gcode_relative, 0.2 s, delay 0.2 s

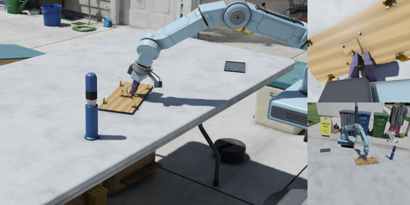R 630 459 31, 33 7 -94, 21 -98 0, 11. Base. Camera -449 1835 680, 54 -76 -37, -80 -59 4

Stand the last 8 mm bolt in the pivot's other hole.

G91 G1 X-0.1 Y-0.4 Z9.4
